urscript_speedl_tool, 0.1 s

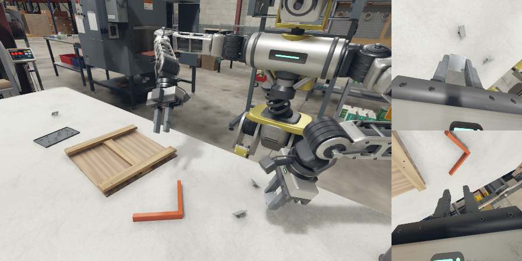R -91 293 536, -4 71 -70, 84 -36 -41, 27. L 204 381 360, -19 96 21, 3 -21 98, 31. Base. Camera 481, 2 48 88, 100 -4 0

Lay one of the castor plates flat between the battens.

speedl(in_tool([0.002, 0.149, -0.094, -0.69, -0.08, 0.06]), a=5) # right
rq_move(186) # right
speedl(in_tool([0.215, 0.004, -0.036, -0.54, 0.44, -0.94]), a=5) # left
rq_move(255) # left
set_base([0.000, 0.000, 0.00])
